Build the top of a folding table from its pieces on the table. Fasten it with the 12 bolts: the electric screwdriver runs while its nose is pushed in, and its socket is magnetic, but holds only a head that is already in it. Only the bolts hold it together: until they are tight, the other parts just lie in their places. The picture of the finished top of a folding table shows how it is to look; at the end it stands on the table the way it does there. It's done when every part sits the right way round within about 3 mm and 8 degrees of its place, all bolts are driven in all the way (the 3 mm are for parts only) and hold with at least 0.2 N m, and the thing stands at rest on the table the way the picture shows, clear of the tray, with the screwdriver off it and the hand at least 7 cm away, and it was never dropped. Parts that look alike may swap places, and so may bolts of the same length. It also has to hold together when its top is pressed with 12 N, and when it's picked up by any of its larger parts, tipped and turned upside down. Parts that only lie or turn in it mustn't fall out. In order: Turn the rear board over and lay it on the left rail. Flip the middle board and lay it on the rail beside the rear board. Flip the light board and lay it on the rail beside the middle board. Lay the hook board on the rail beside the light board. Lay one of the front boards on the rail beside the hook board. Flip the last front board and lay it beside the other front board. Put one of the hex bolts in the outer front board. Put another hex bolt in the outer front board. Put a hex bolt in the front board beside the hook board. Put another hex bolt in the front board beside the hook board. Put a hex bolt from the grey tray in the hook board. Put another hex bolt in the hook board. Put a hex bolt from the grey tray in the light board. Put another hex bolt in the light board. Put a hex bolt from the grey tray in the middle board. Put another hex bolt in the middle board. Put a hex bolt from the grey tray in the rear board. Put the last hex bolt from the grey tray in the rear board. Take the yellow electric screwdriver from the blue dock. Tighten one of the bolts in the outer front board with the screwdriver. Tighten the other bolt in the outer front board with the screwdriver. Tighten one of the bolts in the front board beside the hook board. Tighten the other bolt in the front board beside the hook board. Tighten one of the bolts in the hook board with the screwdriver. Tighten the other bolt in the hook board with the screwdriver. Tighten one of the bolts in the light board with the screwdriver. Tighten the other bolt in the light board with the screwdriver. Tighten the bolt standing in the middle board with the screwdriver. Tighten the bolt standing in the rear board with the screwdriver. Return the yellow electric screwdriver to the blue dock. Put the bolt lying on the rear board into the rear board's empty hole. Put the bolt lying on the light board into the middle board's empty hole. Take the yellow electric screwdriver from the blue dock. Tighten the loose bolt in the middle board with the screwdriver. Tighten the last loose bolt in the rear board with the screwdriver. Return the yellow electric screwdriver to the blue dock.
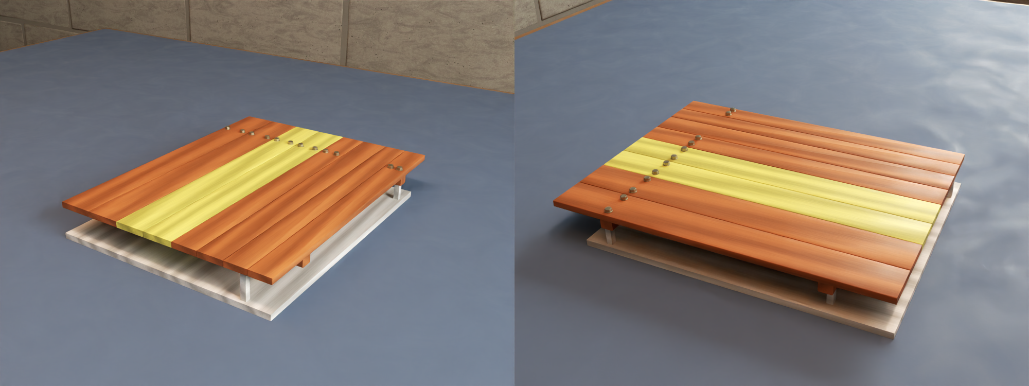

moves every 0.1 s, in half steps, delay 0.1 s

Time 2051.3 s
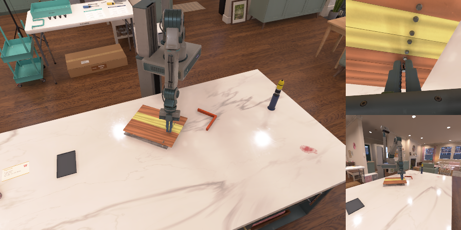C545 R490750468493595468599503487006e497611516

hold
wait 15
R500500500498500499500
hold
hold
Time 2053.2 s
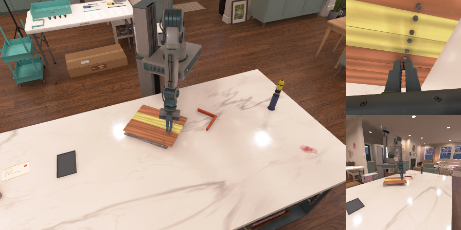C545 R490750468493594468599503487006e497611516

hold
hold
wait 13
R500504500
R500508500
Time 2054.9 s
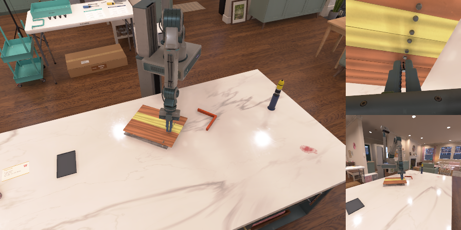C545 R490750468494594467599502487006e496611516

R500508500
hold
R500502500
hold
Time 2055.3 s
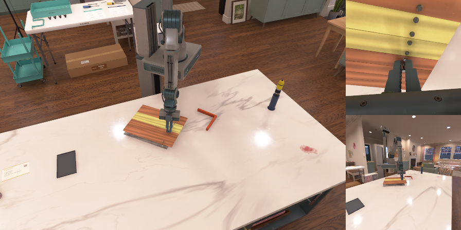C545 R490751468494594467599502487006e496612515

hold
hold
hold
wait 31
R500496500
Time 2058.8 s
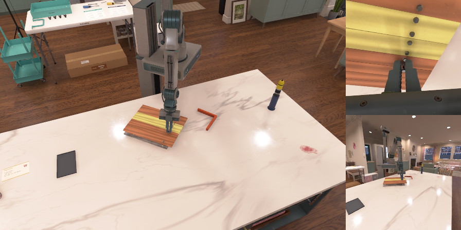C545 R490751468494594467599502487006e496612515

R500492500
R500492500
hold
hold
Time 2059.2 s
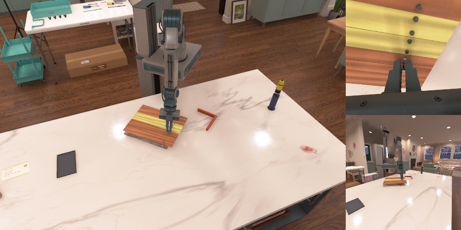C545 R490750468494594468599502487006e496611516

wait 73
R500500500498502499500
hold
hold
hold
